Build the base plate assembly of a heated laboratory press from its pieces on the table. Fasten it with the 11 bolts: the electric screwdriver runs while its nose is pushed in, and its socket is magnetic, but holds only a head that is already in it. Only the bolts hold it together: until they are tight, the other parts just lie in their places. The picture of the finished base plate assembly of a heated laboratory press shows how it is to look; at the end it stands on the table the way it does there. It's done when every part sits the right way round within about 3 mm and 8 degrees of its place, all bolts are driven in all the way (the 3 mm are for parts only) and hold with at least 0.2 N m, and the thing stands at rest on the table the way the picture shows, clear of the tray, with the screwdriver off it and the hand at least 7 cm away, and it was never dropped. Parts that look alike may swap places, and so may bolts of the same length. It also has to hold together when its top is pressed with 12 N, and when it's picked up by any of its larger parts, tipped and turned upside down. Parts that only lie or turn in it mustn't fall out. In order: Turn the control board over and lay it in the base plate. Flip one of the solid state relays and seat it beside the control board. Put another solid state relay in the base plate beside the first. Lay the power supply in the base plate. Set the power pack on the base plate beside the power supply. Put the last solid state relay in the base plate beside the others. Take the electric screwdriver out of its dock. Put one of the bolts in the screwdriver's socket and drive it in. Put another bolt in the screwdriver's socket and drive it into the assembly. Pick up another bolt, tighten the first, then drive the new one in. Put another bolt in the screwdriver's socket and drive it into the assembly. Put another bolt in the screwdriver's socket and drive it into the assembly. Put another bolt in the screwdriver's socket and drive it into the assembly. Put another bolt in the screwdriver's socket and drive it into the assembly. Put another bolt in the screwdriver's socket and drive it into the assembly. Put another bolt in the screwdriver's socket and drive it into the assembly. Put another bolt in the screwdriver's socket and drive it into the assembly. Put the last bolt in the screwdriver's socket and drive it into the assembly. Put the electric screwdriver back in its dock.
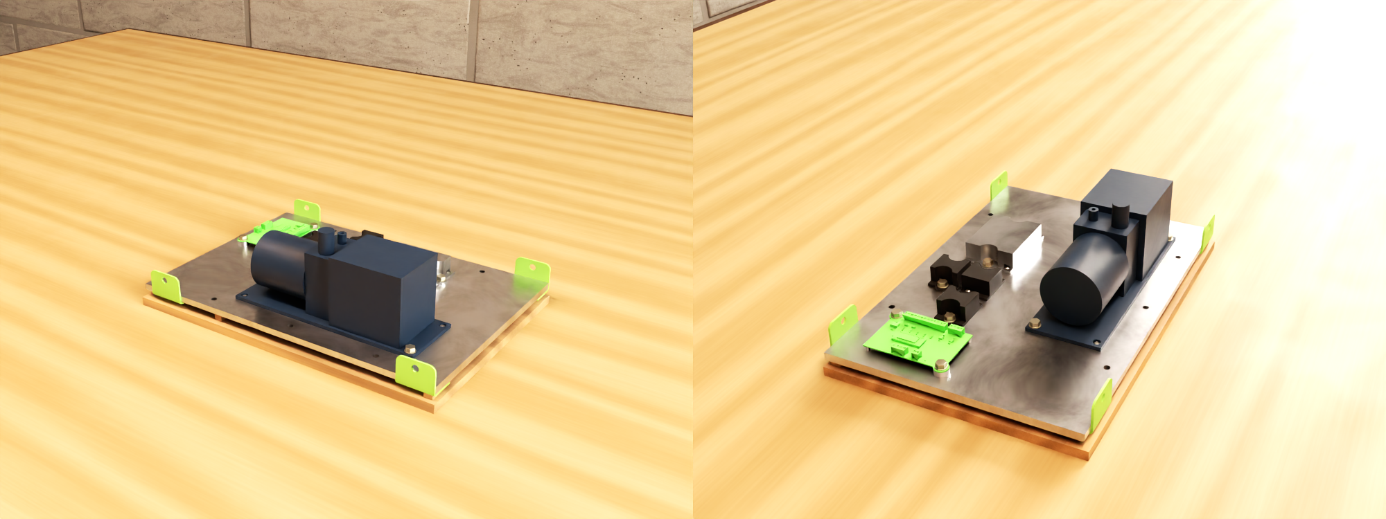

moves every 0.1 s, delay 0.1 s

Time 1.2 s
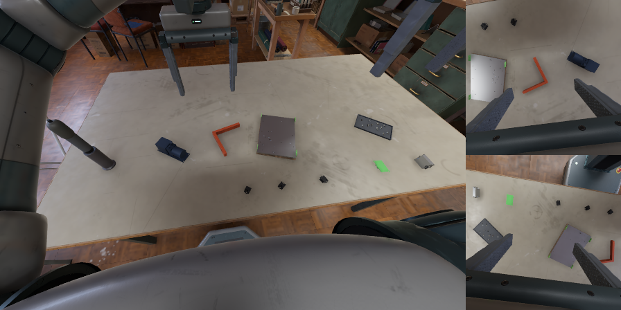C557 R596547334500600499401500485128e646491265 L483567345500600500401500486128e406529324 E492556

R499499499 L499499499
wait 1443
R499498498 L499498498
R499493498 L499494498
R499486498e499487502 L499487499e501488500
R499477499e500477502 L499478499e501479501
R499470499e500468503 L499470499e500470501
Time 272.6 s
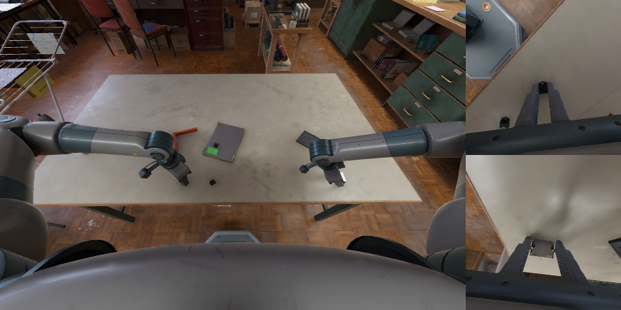C557 R613657320564577498502500600051e639562299 L441659315500600500419500558018e360570304 E499556

R500499499500500500508
hold
R500499499500500500497
hold
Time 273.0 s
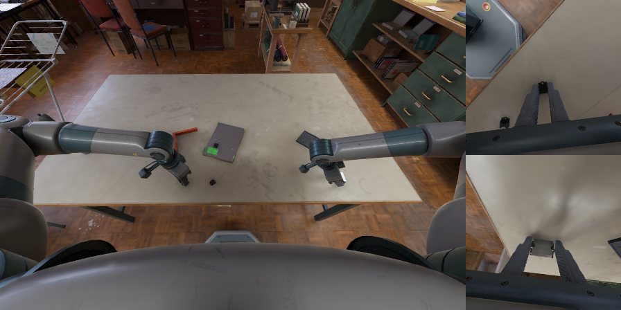C557 R613657320564577498502500600048e639562299 L441659315500600500419500558018e360570304 E499556

R500499499500500500497
hold
R500499499500500500497
hold
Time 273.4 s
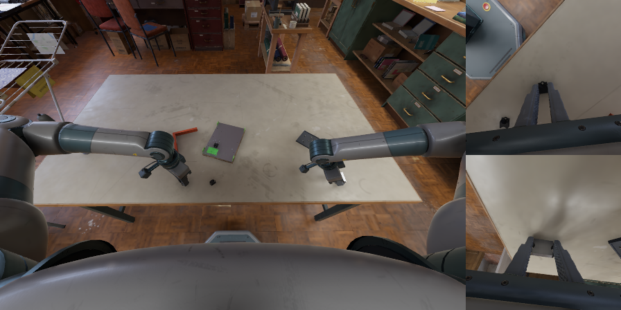C557 R613657320564577498502500600042e639562299 L441659315500600500419500558018e360570304 E499556

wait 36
R499496500
R499488500
R498478500
R495467502501500501500
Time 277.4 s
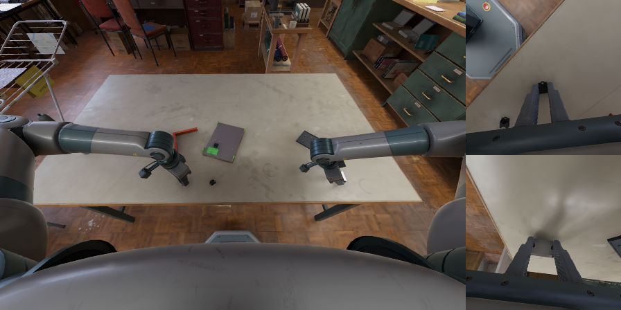C557 R612656320564577498502501600041e639562299 L441659315500600500419500558018e360570304 E499556

R486463506502500504500
R471467512503501509500
R457476519504502514500
R445488525505502517500e488491516
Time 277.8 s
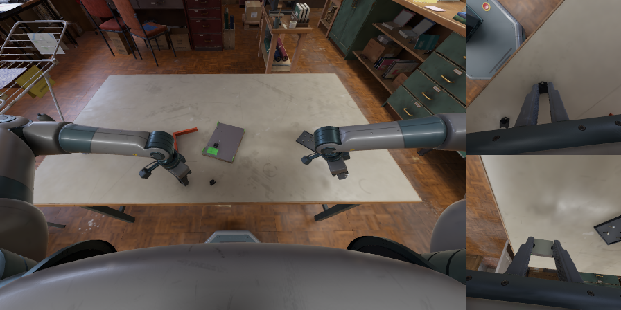C557 R607644323559581500502498600041e641556298 L441659315500600500419500558018e360570304 E499556

R439497529505502520500
R435501530506503521500
R434502530506503522500 L500499499
R434502530506503522500e485504517
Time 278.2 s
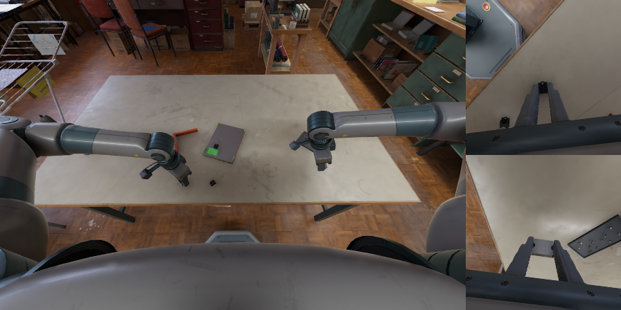C557 R586644332539592504506493600041e637556303 L441660315500600500419500558018e360571304 E499556

R435502530505502522500
R435503530505502522500
R435501531505503522500
R434500531505503522500
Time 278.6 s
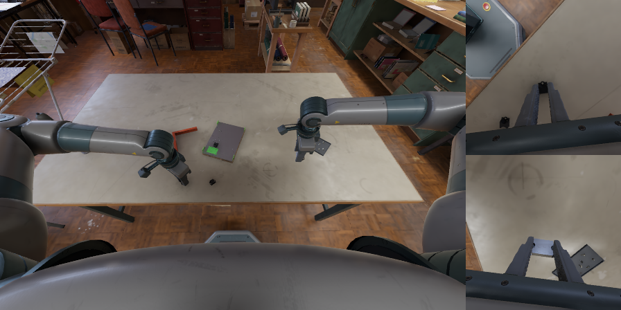C557 R572646349516598508511490599041e639558315 L449660321500600500418500558018e367573310 E499556

R434499531505503522500e484511513
R433498531505503522500
R433498530505503523500
R433498530505503523500
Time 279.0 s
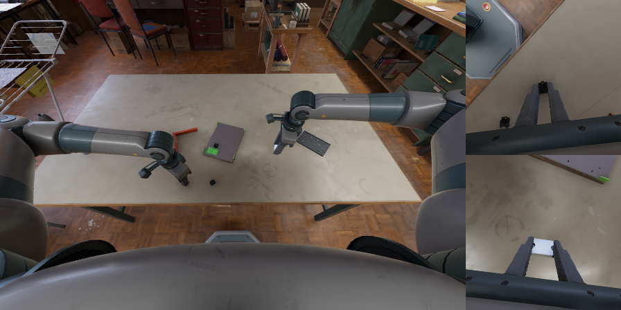C556 R556647356495599512517489598041e637562318 L452661320500600500419500558018e370573309 E499556

R434498529504503523500e482521511
R434497529504503522500
R434497529504502522500
R434496529504502523500
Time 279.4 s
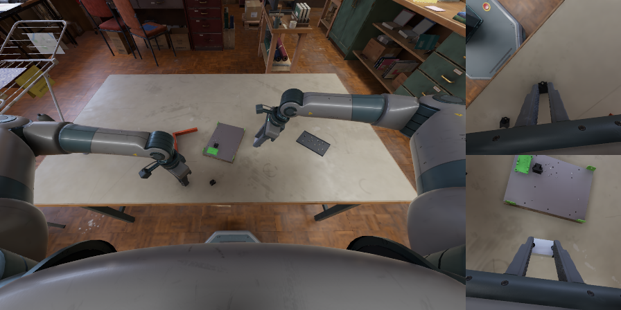C557 R520643362467593517524491597041e620566317 L441659315500600500419500558018e360570304 E499556

R435496529503502523500e476527509
R436496529503503523500
R437495530503503523500
R439497529503503522500
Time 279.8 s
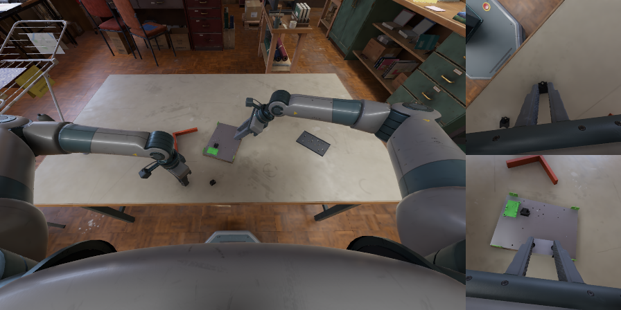C556 R511645376448583520528495596041e622577326 L452661320500600500419500558018e370573309 E499556

R445501526503502520500
R455510520502502516500e472529504
R468517514502501512500
R482519508
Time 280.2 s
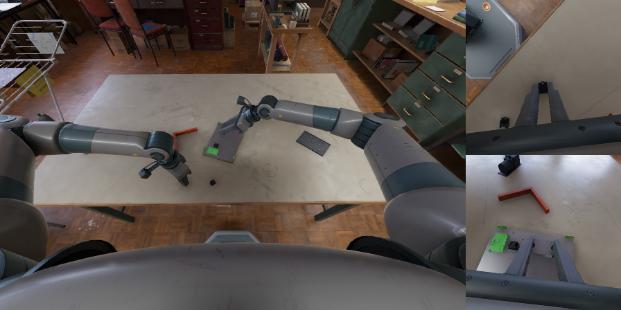C556 R489646382430567523531500595041e610587324 L451661317500600500419500559018e369573306 E499556

R493517504
R498510501
hold
hold
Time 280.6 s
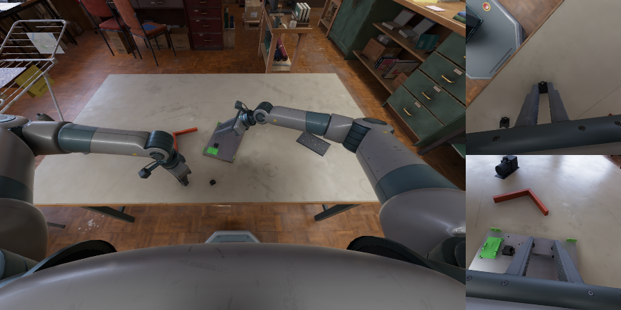C557 R480651387427564525533501594041e600592325 L444661320500600500420500560018e362573310 E499556

hold
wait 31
R501501499
R501504499
R501506499
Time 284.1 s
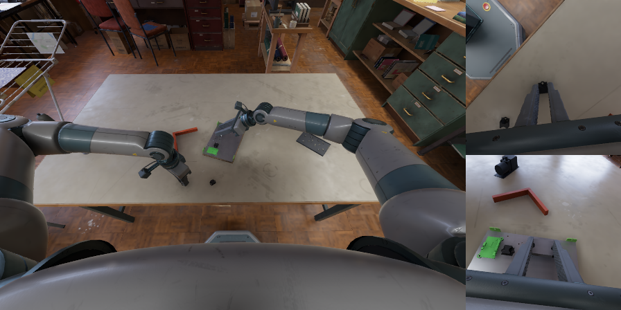C557 R480651387427564525533500594041e600592325 L444661320500600500420500560018e362573310 E499556

R501506499
R501505499
hold
R500502498
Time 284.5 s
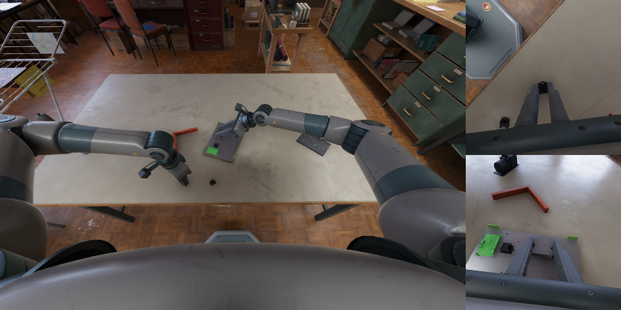C557 R481654387427564525533500594041e599594324 L444661320500600500420500560018e362573310 E499556

R500501498
R500501499
R500501499
hold
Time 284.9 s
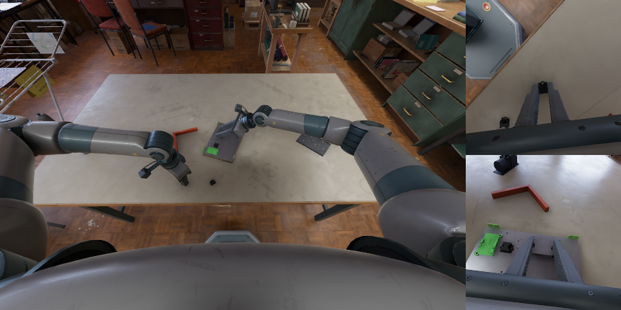C557 R481654387427564525533500594041e599594324 L444661320500600500420500560018e362573310 E499556

hold
R500500499
hold
R501500499
hold
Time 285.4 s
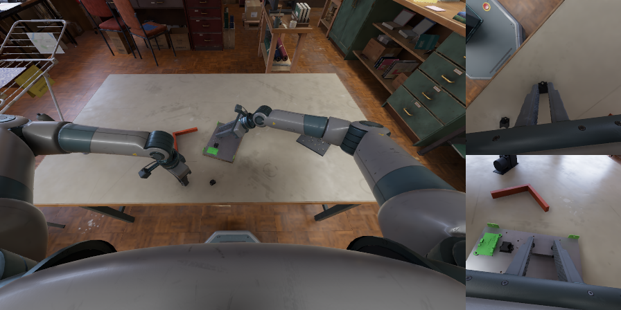C557 R480655387427564525533500594041e599594324 L444661320500600500420500560018e362573310 E499556

hold
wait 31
R500499499501500500505
hold
hold
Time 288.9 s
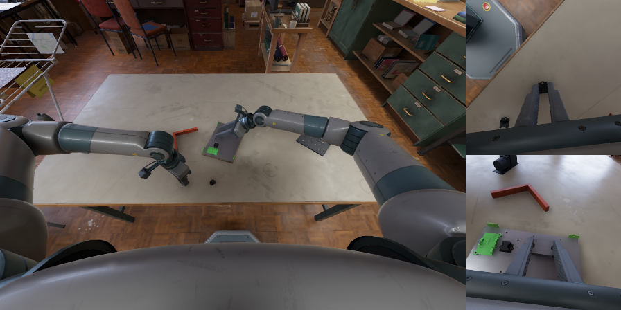C557 R481655387427564525533500594043e599595324 L444661320500600500420500560018e362573310 E499556

hold
hold
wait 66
R501493499 L500493499
R502485498 L500485499
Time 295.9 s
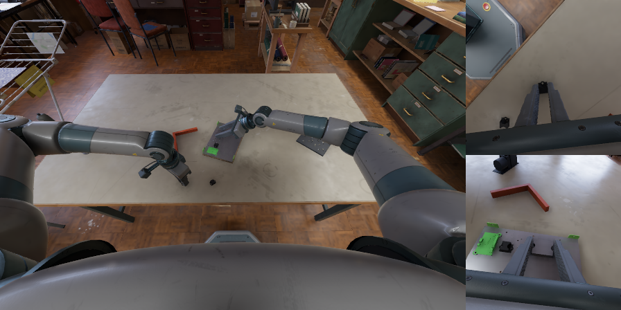C557 R480655387427564526533500594046e599595324 L444661320500600500420500560018e362573310 E499556

R508474496499500499500 L501473501500497500500
R516468493499499496500 L504465503500492500500
R530468488498499492500 L506465507500486500500
R543474482498498489500 L508472509500481500500
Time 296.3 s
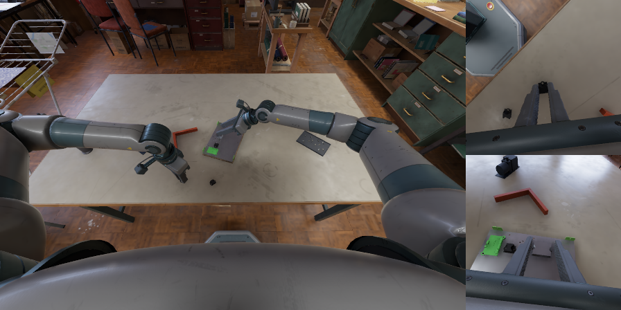C557 R484647386429566525533500595046e602591324 L445652320501600500417500556018e362569311 E499556

R555482477497498486500e535465493 L508482511500478500500
R562488475497498485500 L509488512500477500500
R564490475496498484500 L508492513500476501500
R565491474496497484500 L508495513500476501500
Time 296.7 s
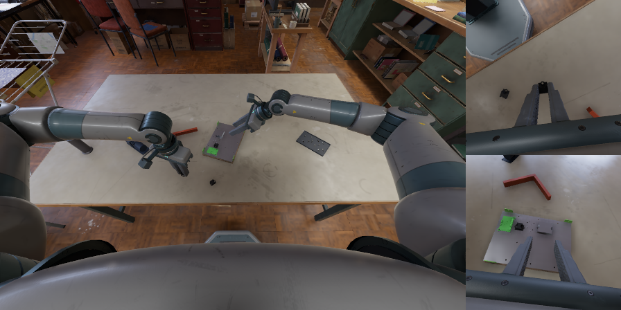C557 R508641380439576521529497596046e621580325 L455646325501600500405501532018e371566312 E499556

R564490475496497484500 L509497513500476500500
R565491474496497484500e529470484 L509498513500476500500
R563490475495497484500 L509499513500476500500
R562490476495497484500 L509499513501476500500
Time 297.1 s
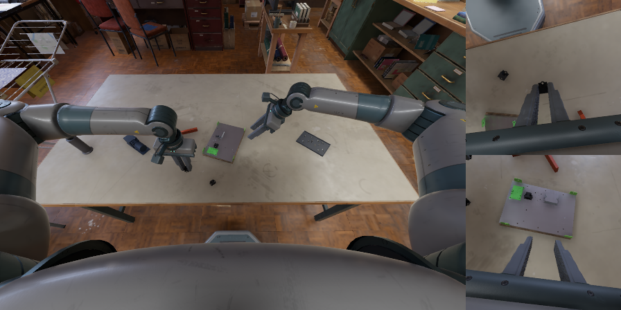C557 R530639372453587516526496596046e633571319 L458646329500600500400500504018e374567315 E499556

R563490476495497484500 L509500512501476500500
R564489475495497484500 L508499512501476500500e509502508
R565487474495497484500 L509499513500477500500
R565487474495497484500e521478480 L509498513500477500500
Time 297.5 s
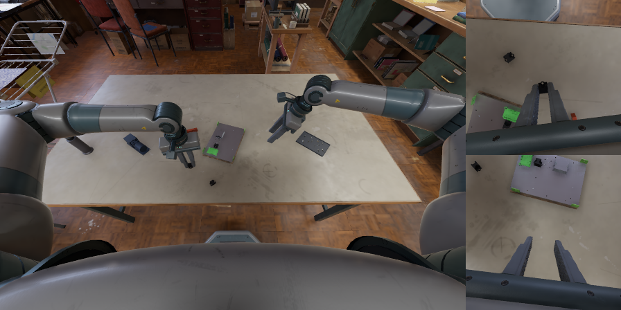C556 R551635364469594511522496597046e642563313 L461646334500600500403500475018e378569317 E499556

R565488474495497484500 L509499513500476500500
R564488474495497484500 L508499513501476500500
R559489476495497485500 L508500512501476500500
R554490480495497486500 L508500512501476500500
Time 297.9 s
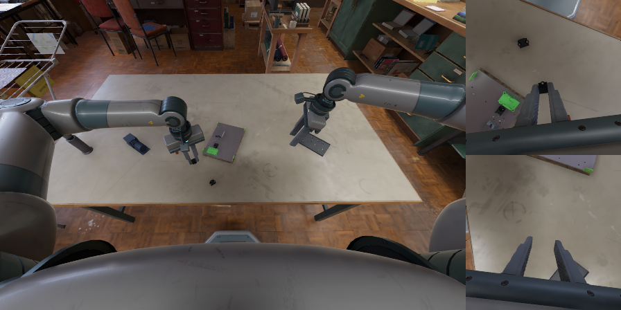C556 R572631356486599505519497598046e650555305 L464646339500600500414500450018e381569320 E499556

R543492484495498489500 L508500512500476500500
R531494488497499492500 L508500513500476500500
R518496492498499495500 L508499513500476500500
L507499513501476500500
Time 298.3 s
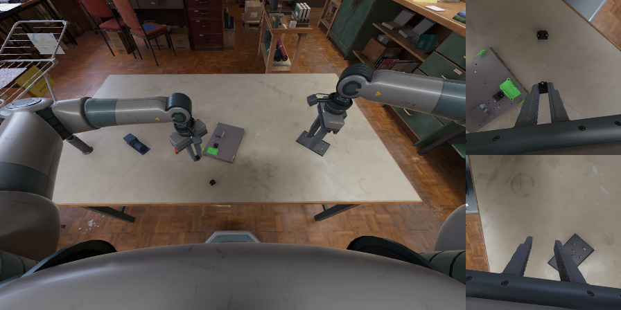C557 R575626347497600501516499599046e644550294 L455643337500600500429500430018e374568316 E499556

L507499512501476500500
L507500512501477500500
L507500512500476500500
L508499512500476500500
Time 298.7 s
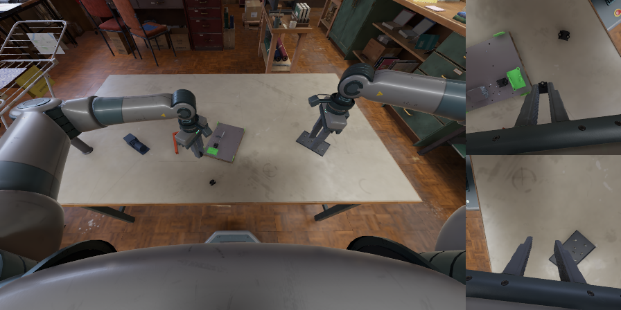C557 R577626346499600500515500599046e644550294 L458643342500600500454500411018e377570318 E499556

L508499513500476500500e511501507
L508498513501476500500
L508499513501476500500
L508499512501476500500
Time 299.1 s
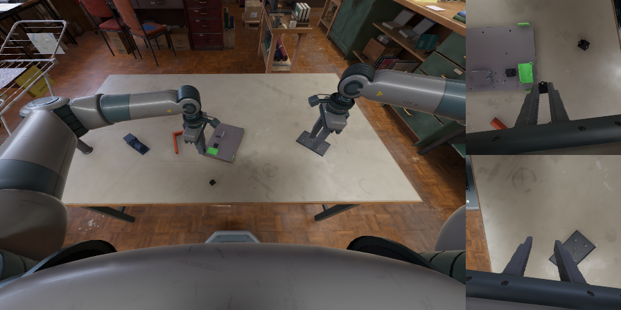C556 R588628350499600500516500599046e654552298 L472646352499600500481500402018e391573326 E499556

L508500512501476500500
L507499513501476500500
L508499513500477500500
L508498513500477500500
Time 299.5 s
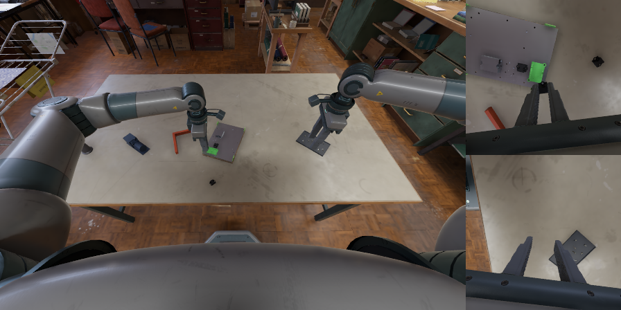C557 R588628350499600500516500599046e654552298 L475646357499600500509500400018e395574328 E499556

L508499512500476500500
L507499512501476500500
L508500512501476500500
L508499513501476500500
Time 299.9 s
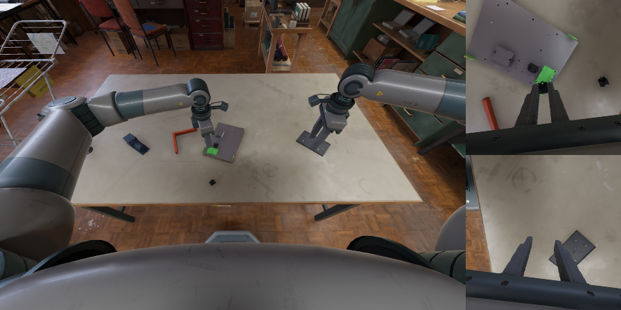C557 R588628350499600500516500599046e654552298 L477646361499600499536500407018e399576330 E499556

L509499513501476500500
L509499513501476500500
L508500512501476500500
L508500512500476500500
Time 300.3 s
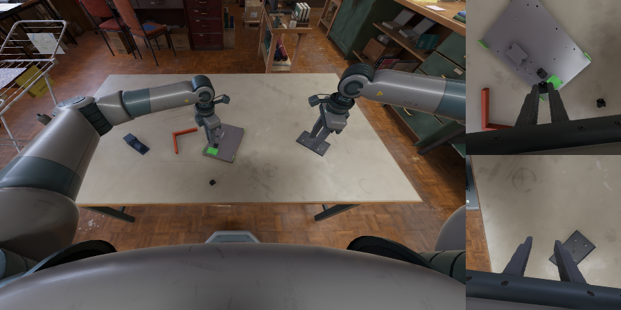C557 R588628350499600500516500599046e654552298 L480646366499600500558500419018e403577331 E499556

L508500512500476500500
L508500513501477500500
L508501512501477500500
L508503513501476500500
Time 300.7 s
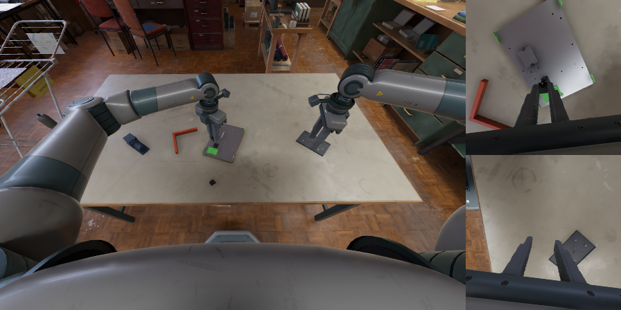C557 R588628350499600500516500599046e654552298 L483646370499600499581500441018e407578333 E499556

L507507511501477500500
L507511510501480500500
L504515507501485500500
L503516505500490499500
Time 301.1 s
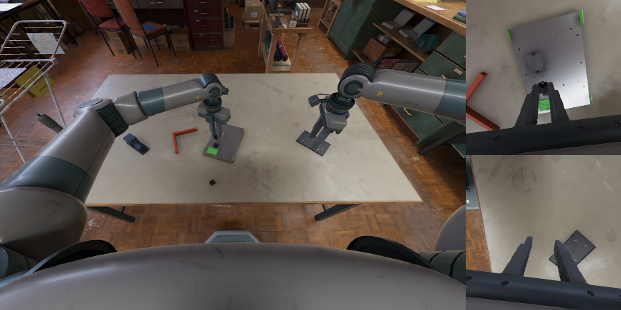C557 R588628350499600500516500599046e654552298 L486649375499600500593501463018e412580334 E499556

L501513502
hold
hold
hold
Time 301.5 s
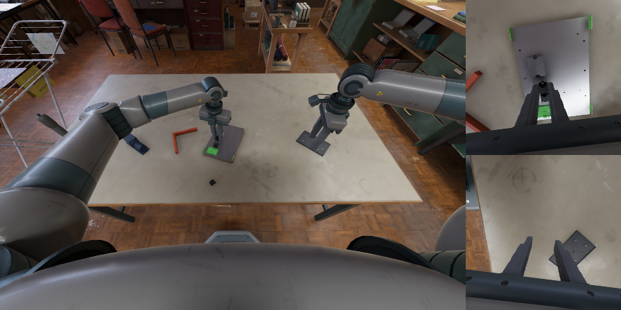C557 R587628350499600500516500599046e654552298 L487653376500600499595500469018e413583333 E499556

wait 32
L499500499
L499503499
L499506499500500501500
L499507498
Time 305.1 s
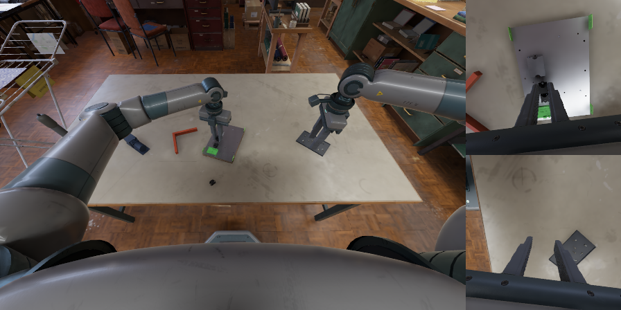C557 R587628350499600500516500599046e654552298 L487654376500600499595500469018e413583333 E499556

L499506498
L499504499
hold
L499501500
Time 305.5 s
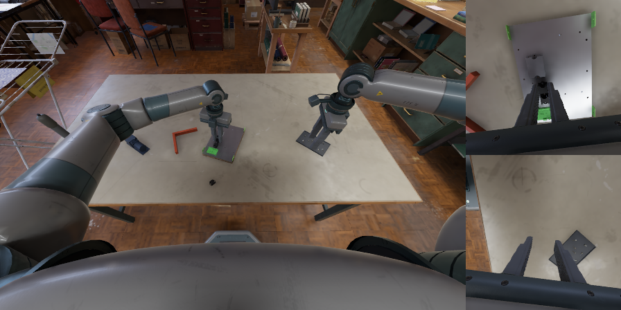C557 R587628350499600500516500599046e654552298 L487656375499600499595501469018e414584333 E499556

L499501499
L499502499
hold
L499501499
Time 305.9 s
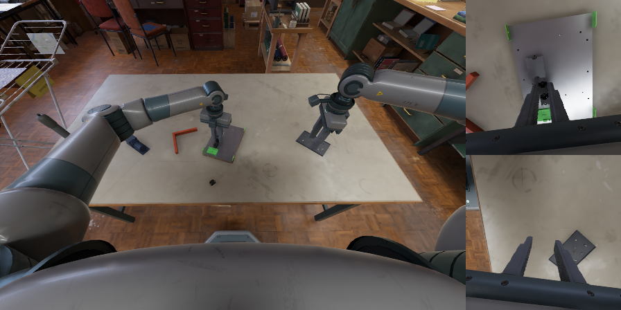C557 R587628350499600500516500599046e654552298 L487657375499600499595501469018e414585333 E499556

L500501499
L500501499
hold
hold
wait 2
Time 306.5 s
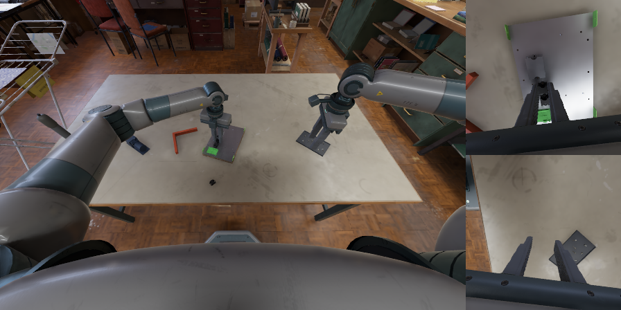C557 R588628350499600500516500599046e654552298 L487657376499600499595501469018e414585333 E499556

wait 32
L500500499500500499506
hold
hold
hold
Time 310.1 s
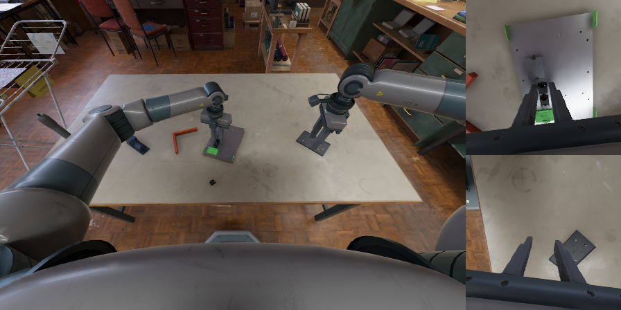C557 R588628350499600500516500599046e654552298 L487657375499600499595500469024e414585333 E499556

L498499499
hold
hold
hold
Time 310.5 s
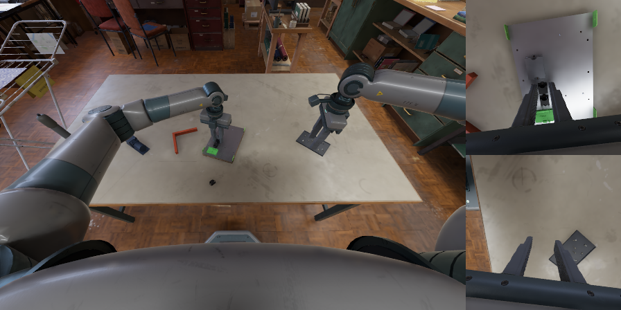C557 R587628350499600500516500599046e654552298 L487658375499600499595500469024e414585333 E499556

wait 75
R498499499 L499497499
R491500497500502500500e495497508 L498490499
R480502494500504499503 L495481500501498500505e496488503
R465504490500507499500 L484471500501495500500
R451506486500509500497 L471466500500490500500
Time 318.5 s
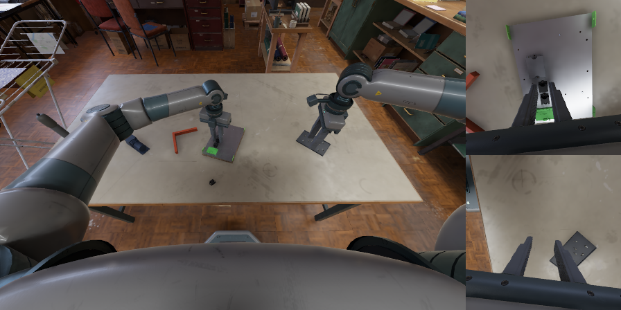C557 R583630352499600500516500599049e652553303 L484656377499600499596500471029e411586334 E499556

R442510483500511500500 L454473498500485500500
R437511481500512500497 L441482498500480500505
R435511481500513500500 L433491496500478500500
R435510480500513500497 L431494496500477500504
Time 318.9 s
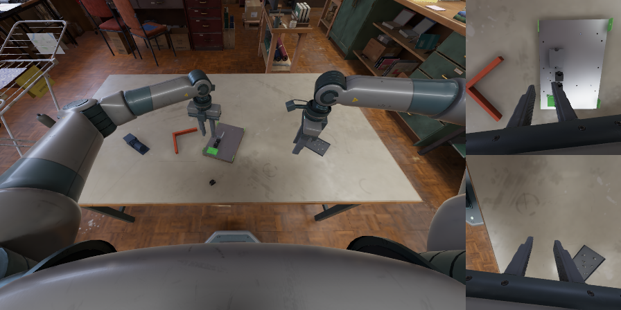C557 R568632345500600500529500596043e644553311 L473646376499600500599501484034e402579330 E499556

R435509480500513501500 L431494497500476500500
R435509480500513501497e447513539 L432493498500476500504
R434510481500513501500 L433493499500476500500
R434511481500513500500 L434494498500477500503
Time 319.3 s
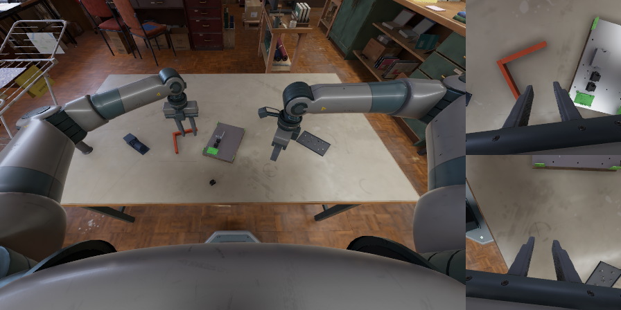C557 R549635339500600500542500591037e629558324 L454644375500600500600500509042e385577321 E499556

R435512480500513500500 L434495498500477500500
R437512480500513500497e437517528 L433494498500476500504
R438510480500513501496 L432494497500476500500
R439510481500513501497 L431493497500476500504
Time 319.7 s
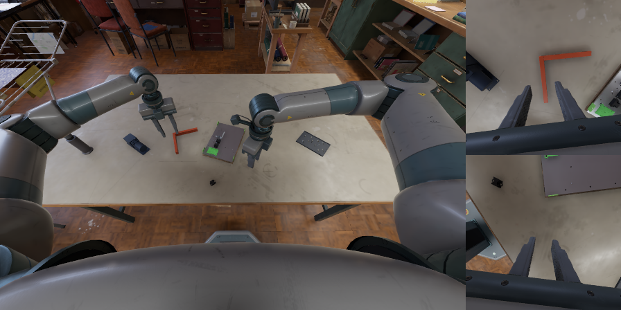C556 R523639329501600500557500582034e606563332 L427642371500600500592500539049e371575307 E499556

R439509481501513501500 L432493497500476501500
R438510481501513501500 L433492497500477501503
R439512481500512501500 L434493498500477501500
R441514483500511501500 L435495498500477500503
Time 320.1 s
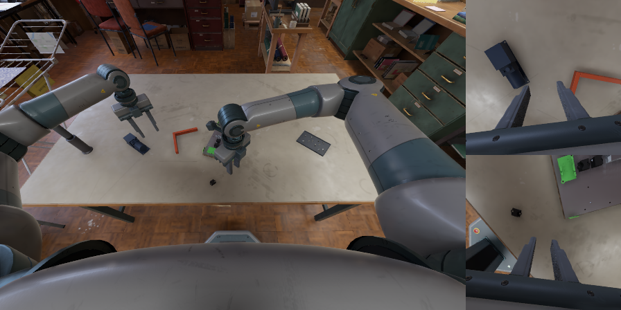C556 R502642323500600500569500573031e585569338 L404640370500600500578500563056e361572297 E499556

R451520486500509500500 L442502499500479500500
R464524490501507500503 L451509499500483500500
R479525494e478516496 L468514498500489501500e496500493
R490521497501503501497 L483514498501494501500
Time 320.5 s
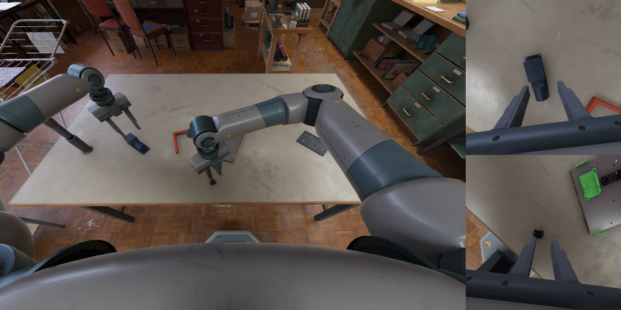C557 R480649319501600499577500564034e561576340 L379641371501600500560499580059e351571291 E499556

R497514499500501501500 L494510499
hold
hold
R501499499
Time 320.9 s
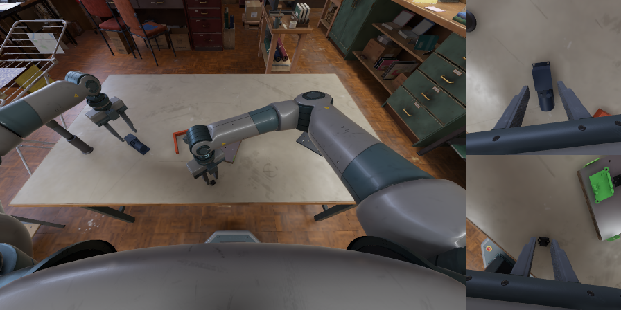C556 R482655317500600500578500562031e563580338 L379645370500600500556499583059e355571288 E499556

hold
hold
R501499499500500500503
hold
R501499499500500500497
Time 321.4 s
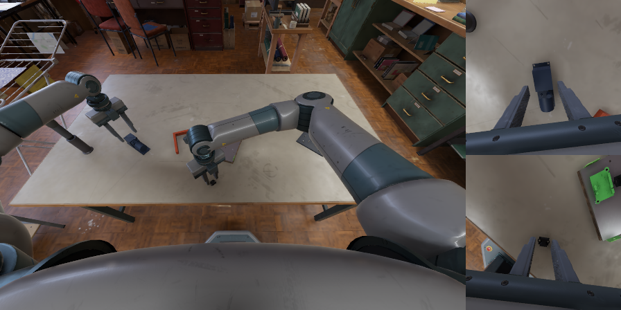C556 R482655317500600500578500563034e563580338 L378645370500600501556499583059e355571288 E499556

hold
hold
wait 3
R501499499500500500503
hold
